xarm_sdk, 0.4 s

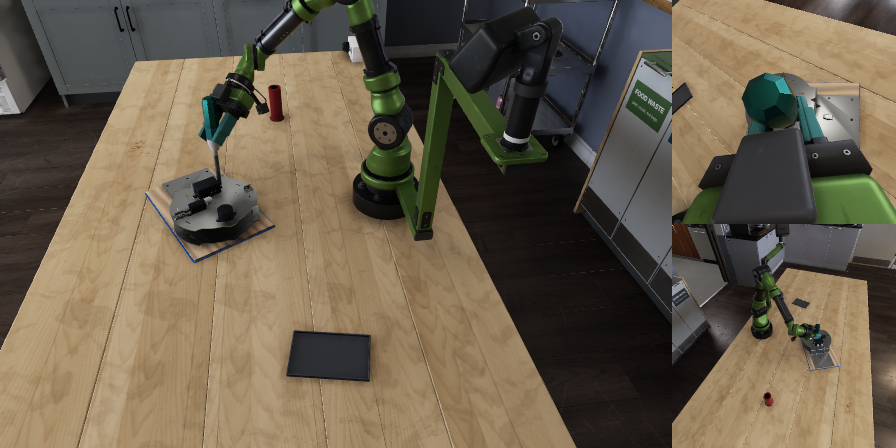R 413 -48 188, 52 61 -60, 71 -70 -10, 38. Camera 250 957 765, -9 -75 -65, -99 13 0
arm.set_servo_cartesian([413.0, -48.1, 188.4, -170.7, -52.9, 37.9])
arm.set_gripper_position(342)

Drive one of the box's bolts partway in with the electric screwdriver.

arm.set_servo_cartesian([415.3, -39.1, 191.5, -174.7, -49.9, 41.1])
arm.set_gripper_position(253)
